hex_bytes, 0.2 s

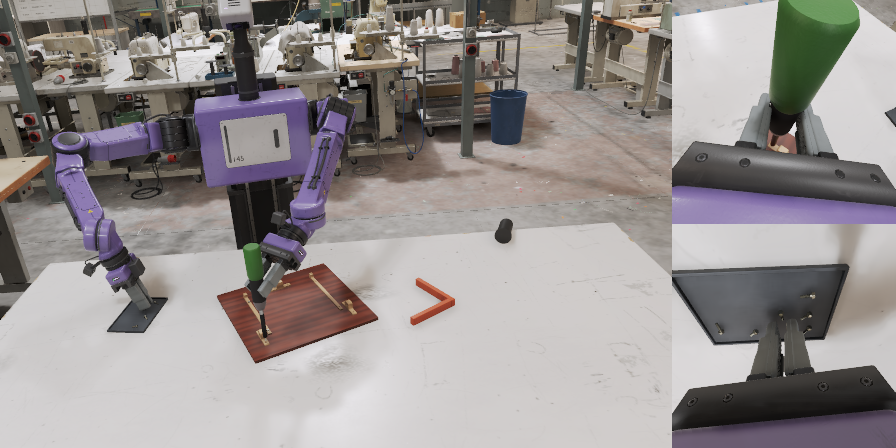R -544 775 1234, 31 95 1, -2 0 100, 9. L -215 645 1061, -54 50 -68, -78 0 62, 31. Base. Camera 1562, -3 43 90, 100 7 0

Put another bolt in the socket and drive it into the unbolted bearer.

80E7FF831800800800E587E37FE811800800800FFF800800800
